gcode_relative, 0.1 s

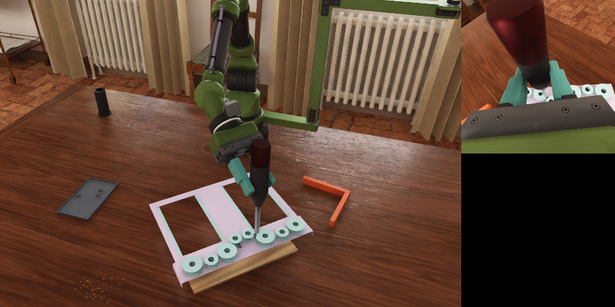R 464 195 984, 53 67 -52, 79 -62 1, 38. Camera 1028 359 1478, -76 -30 -58, -35 93 -1

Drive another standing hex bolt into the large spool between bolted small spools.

G91 G1 X0.4 Y-0.8 Z-1.3 A0.0 B0.0 C0.0 S27.7
